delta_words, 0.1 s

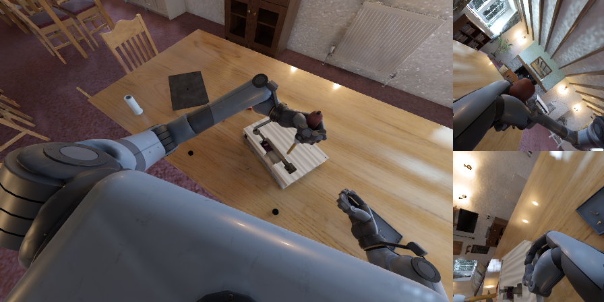R 381 524 118, -61 -3 79, 67 51 53, 0, tips 18 38 107, 24 50 109, 6 44 73, -13 41 64. L 235 351 201, 8 -2 -100, -100 1 -8, 0, tips 38 -58 105, 24 -36 71, 6 -35 70, -12 -31 65. Base. Head 21 62. Camera 648, 0 88 47, 100 0 0

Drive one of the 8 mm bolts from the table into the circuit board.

R right 0t500500500i500500500m500500500r500500500 L left 33 down 8 away 30 tipaway 1 tipleft 1t499495498i501492486m500492487r499490489 B500500500
